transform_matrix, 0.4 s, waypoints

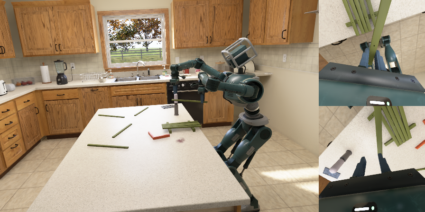R 531 -164 276, 1 0 -100, 41 91 0, 36. L 331 -13 216, 0 0 -100, -51 -86 0, 17. Base. Camera 789 1694 662, -6 -96 -26, -100 7 -5
right matrix: -0.911 0.412 0.008 0.531 0.412 0.911 0.000 -0.164 -0.008 0.003 -1.000 0.276; gripper: 0.036
left matrix: 0.861 -0.508 -0.002 0.331 -0.508 -0.861 0.003 -0.013 -0.003 -0.001 -1.000 0.216; gripper: 0.017
base: 0.000 0.000 0.000

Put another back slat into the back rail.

right matrix: -0.996 -0.086 0.030 0.515 -0.086 0.996 -0.007 -0.177 -0.029 -0.009 -1.000 0.276
left matrix: 0.952 -0.306 0.002 0.368 -0.306 -0.952 -0.001 0.036 0.002 0.000 -1.000 0.151; gripper: 0.000
